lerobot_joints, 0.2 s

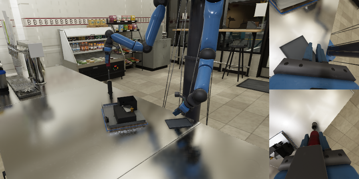R joints 40 12 105 -1 -108 4, 416 -507 289, 11 -12 -99, -71 -71 0, 36. L joints 25 6 59 37 -90 74, 385 207 60, -6 -69 -72, -94 -20 26, 16. Torso joints 844. Base. Camera 1234 821 597, -60 -72 -35, -76 65 -3
{"right_j1.pos": 40.3, "right_j2.pos": 11.6, "right_j3.pos": 105.3, "right_j4.pos": -1.1, "right_j5.pos": -108.0, "right_j6.pos": 4.5, "right_grip.pos": 38, "left_j1.pos": 24.7, "left_j2.pos": 6.3, "left_j3.pos": 58.5, "left_j4.pos": 37.1, "left_j5.pos": -89.6, "left_j6.pos": 74.5, "left_grip.pos": 17, "t1.pos": 843.6, "forward.pos": 0.0, "left.pos": 0.0, "turn_left.pos": 0.0}

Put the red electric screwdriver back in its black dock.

{"right_j1.pos": 40.1, "right_j2.pos": 10.2, "right_j3.pos": 103.7, "right_j4.pos": -1.1, "right_j5.pos": -104.9, "right_j6.pos": 4.7, "right_grip.pos": 0, "left_j1.pos": 24.8, "left_j2.pos": 6.3, "left_j3.pos": 58.5, "left_j4.pos": 37.1, "left_j5.pos": -89.6, "left_j6.pos": 74.4, "left_grip.pos": 17, "t1.pos": 843.8, "forward.pos": 0.0, "left.pos": 0.0, "turn_left.pos": 0.0}
